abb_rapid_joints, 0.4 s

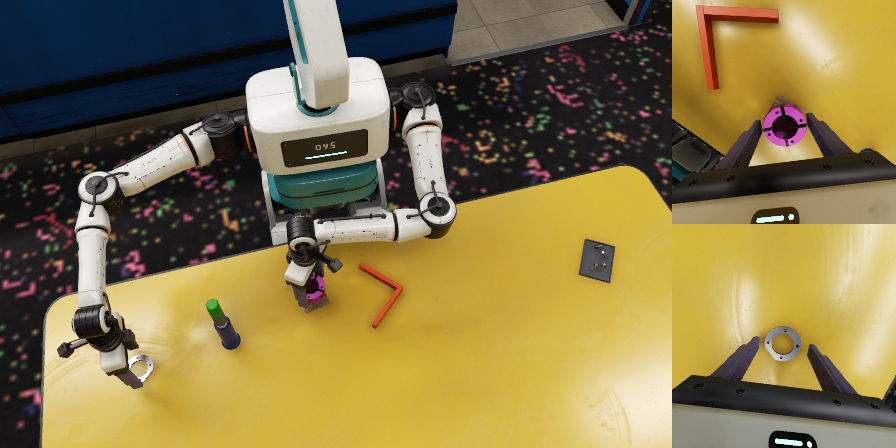R joints 96 68 -105 69 -84 82 -97, 480 -540 31, 0 0 -100, -99 -13 0, 90. L joints 84 -2 -85 91 84 -96 -31, 366 -87 56, 0 0 -100, 83 -55 0, 83. Torso joints 254. Base. Camera 1045 -69 1379, -54 5 -84, 16 99 -5
T_ROB_R: MoveAbsJ [96.3,68.4,-104.9,69.5,-84.5,82.4,-97.0], vmax, fine, tool0;
T_ROB_R: g_MoveTo 89.9;
T_ROB_L: MoveAbsJ [83.9,-1.6,-84.5,91.2,83.9,-95.6,-31.2], vmax, fine, tool0;
T_ROB_L: g_MoveTo 83.1;
Set_torso [253.7];
Set_base [0.0,0.0,0.0];

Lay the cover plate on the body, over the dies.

T_ROB_R: MoveAbsJ [94.3,67.8,-105.1,69.1,-84.3,80.3,-97.3], vmax, fine, tool0;
Set_base [0.0,0.1,0.0];
